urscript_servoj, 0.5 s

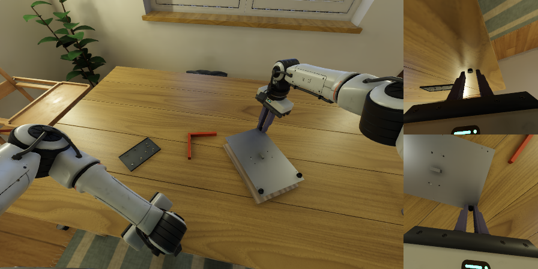R joints 85 15 -112 33 -73 73 -103, 636 -237 834, 0 0 -100, 87 50 0, 16. L joints 68 19 -125 120 -135 113 -4, 307 232 780, 36 61 -70, -86 51 0, 33. Torso joints 385. Base. Camera 147 3 1350, 65 2 -76, 4 -100 0
servoj([1.4778, 0.2577, -1.9540, 0.5745, -1.2720, 1.2752, -1.8044]) # right
rq_move(223) # right
servoj([1.1826, 0.3309, -2.1820, 2.0897, -2.3645, 1.9776, -0.0736]) # left
rq_move(189) # left
set_torso([0.385])
set_base([0.000, 0.000, 0.0000])

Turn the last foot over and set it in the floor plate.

rq_move(227) # right
servoj([1.1807, 0.3308, -2.1764, 2.0854, -2.3597, 1.9800, -0.0714]) # left
rq_move(195) # left
